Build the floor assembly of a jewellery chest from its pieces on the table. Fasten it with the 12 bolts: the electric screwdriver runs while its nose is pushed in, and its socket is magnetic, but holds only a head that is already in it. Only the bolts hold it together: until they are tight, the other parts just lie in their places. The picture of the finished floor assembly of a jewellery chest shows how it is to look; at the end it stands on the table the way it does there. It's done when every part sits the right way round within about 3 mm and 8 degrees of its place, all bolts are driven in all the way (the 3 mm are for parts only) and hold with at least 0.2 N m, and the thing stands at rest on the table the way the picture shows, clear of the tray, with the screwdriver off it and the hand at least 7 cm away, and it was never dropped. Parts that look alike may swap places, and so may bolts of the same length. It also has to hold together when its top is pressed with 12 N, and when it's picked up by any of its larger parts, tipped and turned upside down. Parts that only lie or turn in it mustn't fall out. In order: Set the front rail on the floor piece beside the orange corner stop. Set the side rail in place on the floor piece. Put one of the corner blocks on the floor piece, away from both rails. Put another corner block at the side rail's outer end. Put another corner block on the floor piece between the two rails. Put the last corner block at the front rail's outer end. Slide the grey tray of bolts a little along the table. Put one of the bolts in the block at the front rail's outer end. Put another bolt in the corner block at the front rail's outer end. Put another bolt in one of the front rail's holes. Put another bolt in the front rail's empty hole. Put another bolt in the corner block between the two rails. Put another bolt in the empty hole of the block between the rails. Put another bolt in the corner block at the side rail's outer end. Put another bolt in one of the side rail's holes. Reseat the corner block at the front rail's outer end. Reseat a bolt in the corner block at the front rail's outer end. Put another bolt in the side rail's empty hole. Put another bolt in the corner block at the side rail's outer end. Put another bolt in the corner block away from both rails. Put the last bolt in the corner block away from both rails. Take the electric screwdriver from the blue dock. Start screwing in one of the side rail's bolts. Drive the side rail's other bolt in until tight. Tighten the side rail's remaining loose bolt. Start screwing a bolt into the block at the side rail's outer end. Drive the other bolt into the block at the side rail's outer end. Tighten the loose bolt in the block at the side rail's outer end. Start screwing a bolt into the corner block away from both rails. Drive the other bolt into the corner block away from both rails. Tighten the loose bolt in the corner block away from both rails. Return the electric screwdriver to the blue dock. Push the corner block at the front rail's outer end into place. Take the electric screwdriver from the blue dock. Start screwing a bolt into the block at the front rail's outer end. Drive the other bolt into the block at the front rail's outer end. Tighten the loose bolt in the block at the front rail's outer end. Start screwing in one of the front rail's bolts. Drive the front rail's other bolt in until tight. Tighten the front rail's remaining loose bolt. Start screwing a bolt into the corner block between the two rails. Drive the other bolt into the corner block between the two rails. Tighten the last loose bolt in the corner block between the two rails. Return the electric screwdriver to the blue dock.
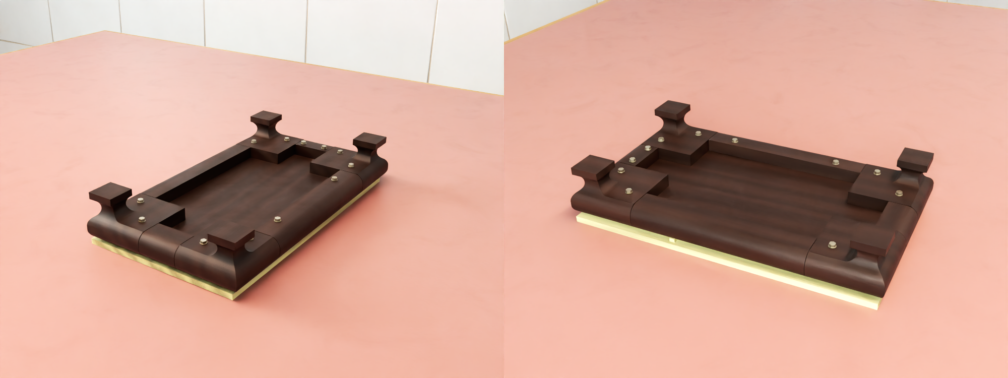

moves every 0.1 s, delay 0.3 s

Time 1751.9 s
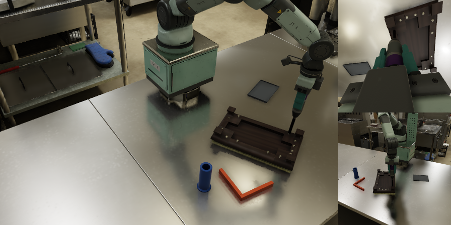C540 R615674467500600500444500417033e548572484

hold
hold
hold
hold
